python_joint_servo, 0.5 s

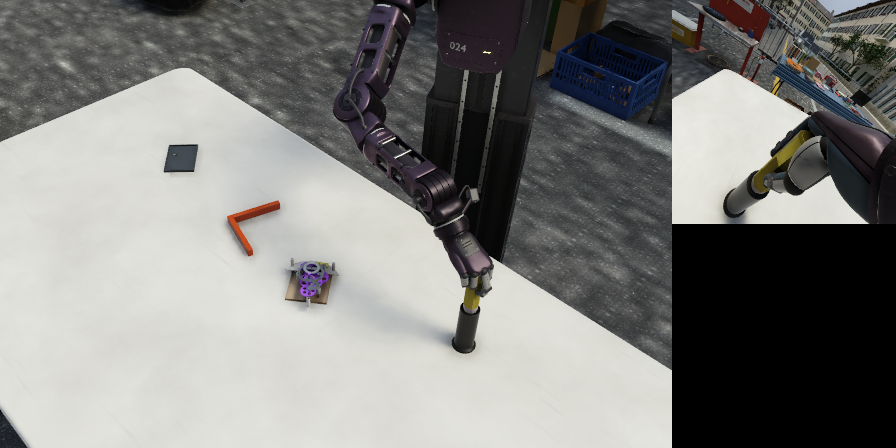R joints 56 6 -72 68 57 -44 6, 540 152 172, -2 19 -98, 62 78 13, 20, tips 13 12 105, 20 43 106, 6 47 106, -8 36 47, -18 35 42. Torso joints 770. Base. Camera 1515 258 1164, -69 -28 -66, -38 93 1
arm.servo_j([0.975, 0.107, -1.252, 1.186, 0.995, -0.766, 0.100])
arm.gripper.move(0.020)
arm.move_thumb(0.013, 0.012, 0.105)
arm.move_index(0.020, 0.043, 0.106)
arm.move_middle(0.006, 0.047, 0.106)
arm.move_ring(-0.008, 0.036, 0.047)
arm.move_little(-0.018, 0.035, 0.042)
torso.move(0.770)
base.move(0.000, 0.000, 0.000)

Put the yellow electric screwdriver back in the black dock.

arm.servo_j([0.975, 0.109, -1.252, 1.188, 0.997, -0.767, 0.098])
arm.gripper.move(0.026)
arm.move_thumb(0.013, 0.008, 0.105)
arm.move_index(0.020, 0.047, 0.106)
arm.move_middle(0.006, 0.050, 0.106)
arm.move_little(-0.018, 0.034, 0.043)
